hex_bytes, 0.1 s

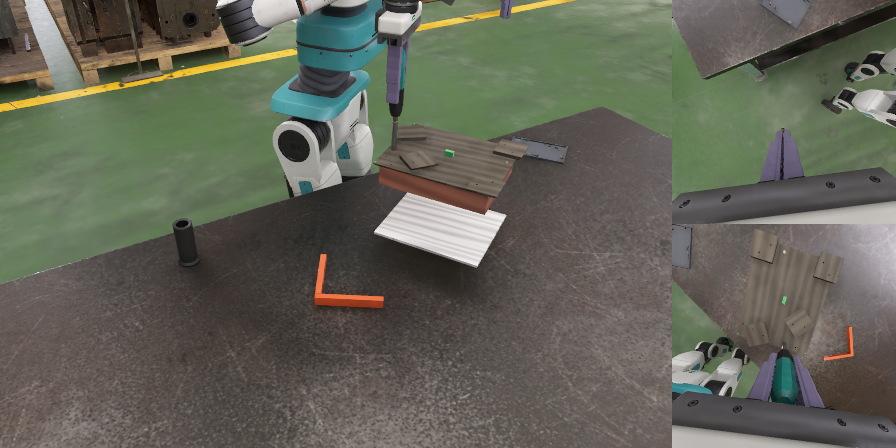R 118 489 1106, -1 100 0, -37 0 -93, 27. L 506 540 1798, 0 100 1, -96 0 -28, 2. Base. Camera 802, 0 59 81, 100 0 0

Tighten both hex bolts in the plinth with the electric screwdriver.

7FE7FC80080F7FBA90FFD800800800800800800FFC800800800
